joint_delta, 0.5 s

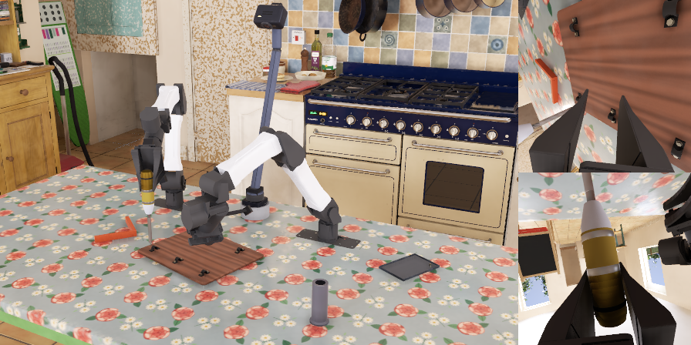R joints 26 -17 119 15 89 0, 413 -126 972, 79 40 -46, -45 89 0, 36. L joints 22 36 77 68 47 -11, 367 53 836, -27 -63 -73, 44 59 -68, 40. Camera 1764 1012 1600, -83 -47 -32, -49 87 -1

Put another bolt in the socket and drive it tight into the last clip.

R500500522478503500489 L558558353561558182508
